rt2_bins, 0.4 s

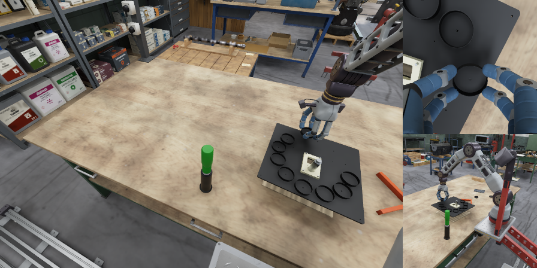R 871 17 127, 0 0 -100, 96 29 0, 35, tips 19 -25 146, 18 26 146, -18 26 146, -18 -26 146. Base. Head 23 48. Camera 286 221 614, 61 27 -74, 40 -92 0

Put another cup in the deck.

0 131 121 123 128 128 133 214 128 128 128 128 128 128 128 128 128 128 128 128 128 128 128 128 128
